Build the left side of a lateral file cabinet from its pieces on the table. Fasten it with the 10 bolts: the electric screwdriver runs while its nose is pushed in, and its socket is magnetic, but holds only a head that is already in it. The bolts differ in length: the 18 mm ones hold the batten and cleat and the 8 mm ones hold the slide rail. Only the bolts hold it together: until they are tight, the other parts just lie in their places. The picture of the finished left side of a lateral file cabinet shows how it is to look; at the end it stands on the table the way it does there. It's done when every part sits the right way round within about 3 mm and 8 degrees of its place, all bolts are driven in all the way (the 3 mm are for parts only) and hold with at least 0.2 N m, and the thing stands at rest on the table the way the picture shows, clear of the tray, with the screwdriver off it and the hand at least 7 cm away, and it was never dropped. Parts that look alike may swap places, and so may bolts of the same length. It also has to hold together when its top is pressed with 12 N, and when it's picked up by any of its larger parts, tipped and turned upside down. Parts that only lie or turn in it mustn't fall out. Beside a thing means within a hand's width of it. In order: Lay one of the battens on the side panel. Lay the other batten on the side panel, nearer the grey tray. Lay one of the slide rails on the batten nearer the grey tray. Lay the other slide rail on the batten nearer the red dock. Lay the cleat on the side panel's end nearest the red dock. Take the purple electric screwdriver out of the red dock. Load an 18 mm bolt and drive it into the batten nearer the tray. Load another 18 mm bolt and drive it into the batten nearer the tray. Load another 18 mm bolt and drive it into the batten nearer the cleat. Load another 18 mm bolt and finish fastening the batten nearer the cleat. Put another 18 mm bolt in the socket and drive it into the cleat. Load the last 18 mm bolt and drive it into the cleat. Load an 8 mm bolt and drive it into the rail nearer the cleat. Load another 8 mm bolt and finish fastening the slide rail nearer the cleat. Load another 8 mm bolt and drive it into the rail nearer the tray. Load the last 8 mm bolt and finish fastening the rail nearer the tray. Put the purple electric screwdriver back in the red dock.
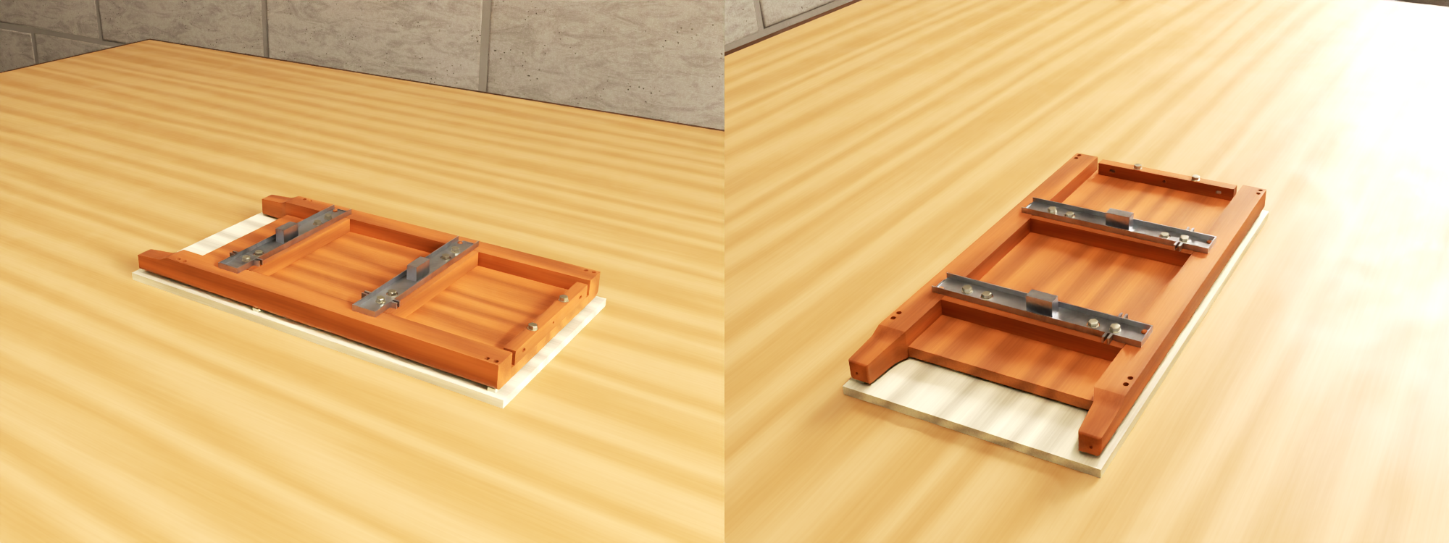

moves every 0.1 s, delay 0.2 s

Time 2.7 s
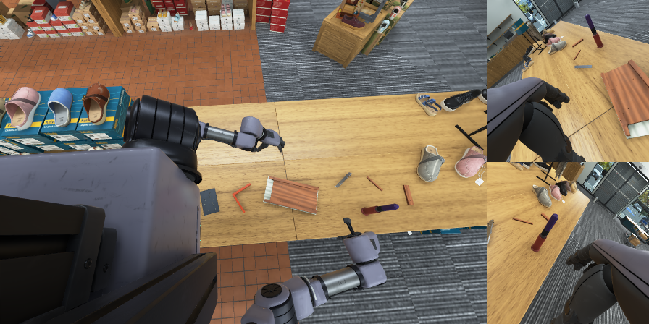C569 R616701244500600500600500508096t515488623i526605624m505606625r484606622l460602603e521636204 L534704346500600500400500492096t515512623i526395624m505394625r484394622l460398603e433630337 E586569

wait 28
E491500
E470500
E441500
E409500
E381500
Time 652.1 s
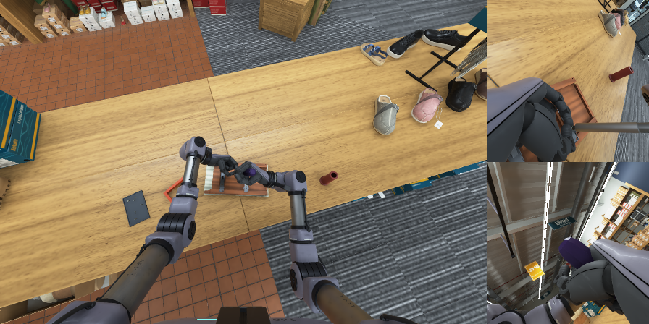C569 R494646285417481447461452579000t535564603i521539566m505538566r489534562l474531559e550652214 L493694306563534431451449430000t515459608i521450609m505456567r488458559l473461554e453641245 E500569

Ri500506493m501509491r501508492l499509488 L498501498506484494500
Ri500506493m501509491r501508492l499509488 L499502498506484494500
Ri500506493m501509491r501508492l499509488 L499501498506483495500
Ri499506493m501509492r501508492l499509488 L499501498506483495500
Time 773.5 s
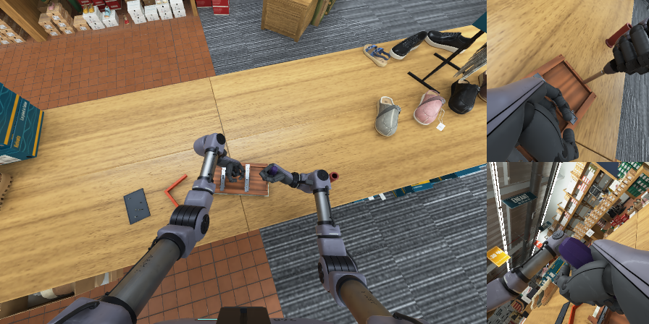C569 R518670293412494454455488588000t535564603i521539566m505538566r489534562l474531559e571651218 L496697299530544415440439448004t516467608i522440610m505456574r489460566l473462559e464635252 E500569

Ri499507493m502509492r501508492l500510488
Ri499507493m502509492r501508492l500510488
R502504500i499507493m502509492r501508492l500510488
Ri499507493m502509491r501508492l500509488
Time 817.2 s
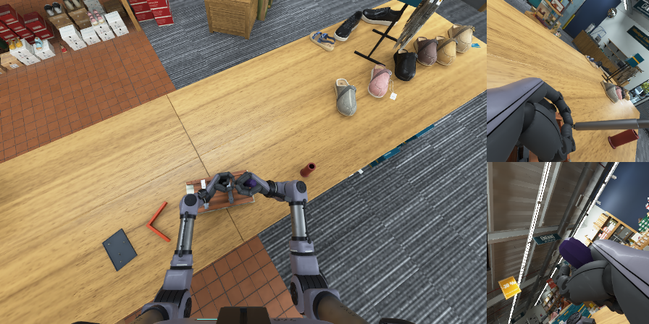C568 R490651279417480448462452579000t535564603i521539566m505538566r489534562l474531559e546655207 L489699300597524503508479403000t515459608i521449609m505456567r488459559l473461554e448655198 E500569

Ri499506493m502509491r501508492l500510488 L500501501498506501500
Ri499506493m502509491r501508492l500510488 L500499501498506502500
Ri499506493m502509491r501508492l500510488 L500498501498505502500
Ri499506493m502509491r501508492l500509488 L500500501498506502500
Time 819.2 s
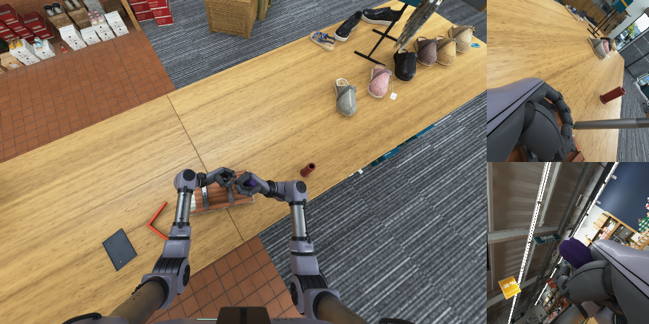C569 R490651279417481448462452579000t535564603i521539566m505538566r489534562l474531559e546655207 L489699300585532458470464412000t515459608i521449609m505456567r488459559l473461554e445654219 E500569

Ri499506493m502509491r501508492l500510488 L500501501498506502500
Ri499506493m502509491r501508492l500510488 L500500501498506502500
Ri499506493m502509491r501508492l500510488 L500499501498505502500
Ri499506493m502509492r501508492l500510489 L500500501498505502500
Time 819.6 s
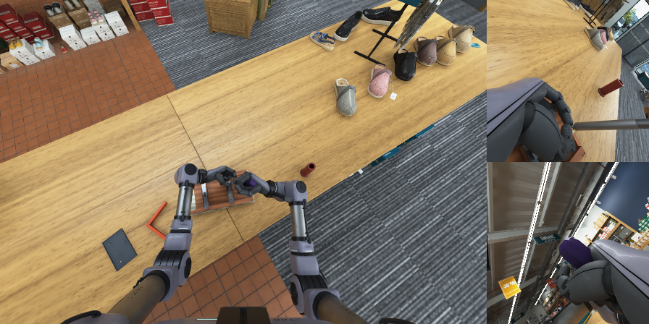C569 R490651279417481448462452579000t535564603i521539566m505538566r489534562l474531559e546655207 L489699300580533450463461416000t515459608i521449609m505456567r488459559l473461554e446653225 E500569

Ri499506493m502509492r501508492l500510489 L500501501498506501500
Ri499506493m502509492r501508492l500509488 L501499501498506501500
Ri499506493m502509491r501508492l500509488 L501498501499506502500
Ri499506493m502509491r501508492l500509488 L500500501499506502500
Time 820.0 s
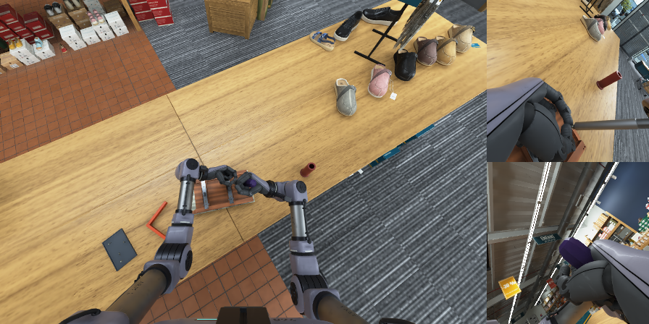C569 R492649278417480448462452579000t535564603i521539566m505538566r489534562l474531559e547653207 L491697300574533442457457420000t515459608i521449609m505456567r488459559l473461554e448650230 E500569

Ri499506493m502509491r501508492l500509488 L500501501498506502500
Ri499506493m502509491r501508492l500509488 L501499501498506502500
Ri499506493m502509491r501508492l500509488 L501498500498506502500t502497499
Ri499506493m502509491r501508492l500509488 L501500500498506502500
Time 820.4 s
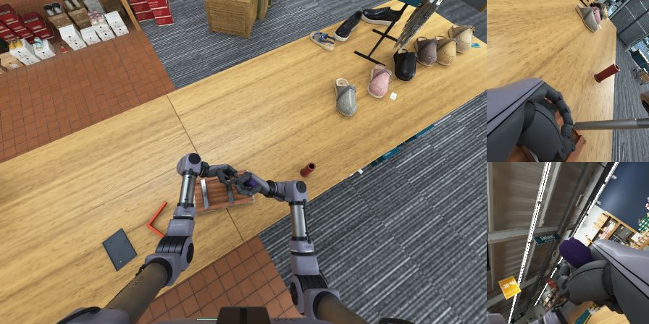C569 R492649278417480448462452579000t535564603i521539566m505538566r489534562l474531559e547653207 L491697300568534435451454426000t515459608i521449609m505456567r488459559l473461554e449648235 E500569

Ri499506493m502509491r501508492l500509488 L500502501498506502500
Ri499506493m502509491r501508492l500509488 L500500501498506502500
Ri499506493m502509491r501508492l500509488 L500498500499505501500
Ri499506493m502509491r501508492l500509488 L500500501499505501500
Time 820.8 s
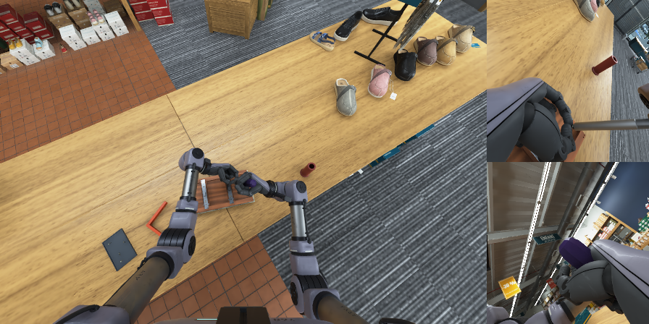C569 R490651279417480448462452579000t535564603i521539566m505538566r489534562l474531559e546655207 L489699300561533428447451431000t515459608i521449609m505456567r488459559l473461554e449648240 E500569

Ri499506493m502509491r501508492l500509488 L500502501498506502500
Ri499506493m502509491r501508492l500509488 L501499501498506502500
Ri499506493m502509491r501508492l500509488 L502498500498505502500
Ri499506493m502509491r501508492l500509488 L500500500
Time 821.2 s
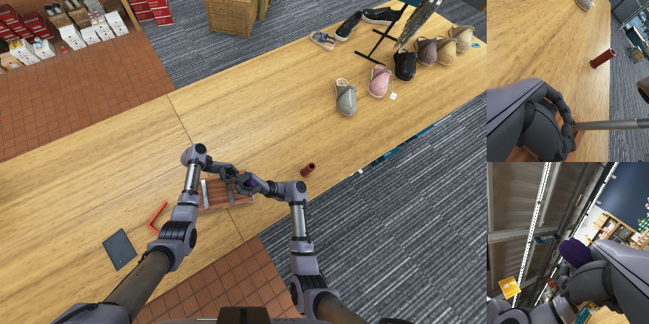C569 R492649278417480448462452579000t535564603i521539566m505538566r489534562l474531559e547653207 L491697299554533422442448438000t515459608i521449609m505456567r488459559l473461554e452644245 E500569

Ri499506493m502509491r501508492l500509488 L499502500500501500500
Ri499506493m502509491r501508492l500509488 L499502501
Ri499506493m502509491r501508492l500509488
Ri499506493m502509491r501508492l500509488 L500500501
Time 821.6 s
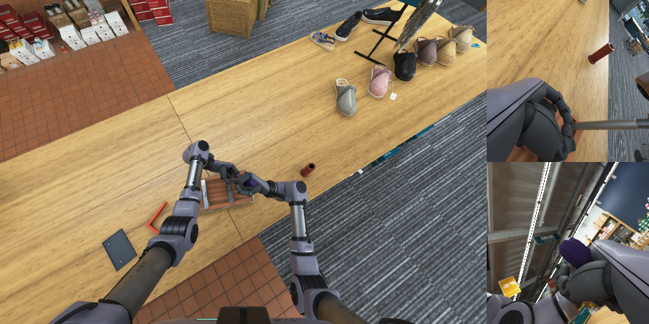C568 R490651279417481448462452579000t535564603i521539566m505538566r489534562l474531559e546655207 L489699299550532420440446441000t515459608i521449609m505456567r488459559l473461554e451643248 E500569

Ri499506493m502509491r501508492l500509488
Ri499506493m502509491r501508492l500509487
Ri499506493m502509491r501508492l500509487
Ri499506493m502509491r501508492l500509487
Ri499506493m502509491r501508492l500509488
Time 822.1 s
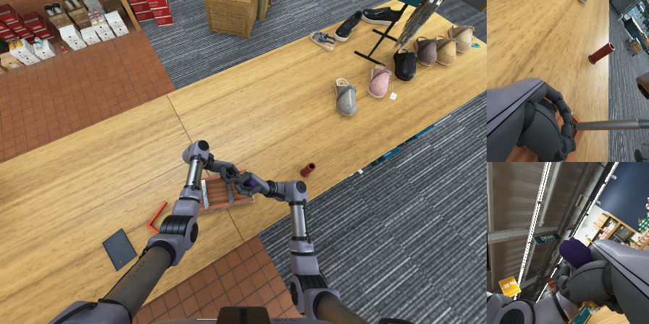C569 R490651279417480448462452579000t535564603i521539566m505538566r489534562l474531559e546655207 L489699300550532420440446441000t515459608i521449609m505456567r488459559l473461554e451643248 E500569

Ri499506493m502509491r501508492l500509488
Ri499506493m502509491r501508492l500509488
Ri499506493m502509491r501508492l500509488
Ri499506493m502509491r501508492l500509488
Ri499506493m502509492r501508492l500509488 L499500500502496499500
Ri499506493m502509492r501508492l500509488 L498500500504489497500
Ri499506493m502509492r501508492l500509488 L498501498504485496500
Ri499506493m502509491r501508492l500509488 L498501498505484495500
Ri499506493m502509491r501508492l500509488 L498500499505484495500
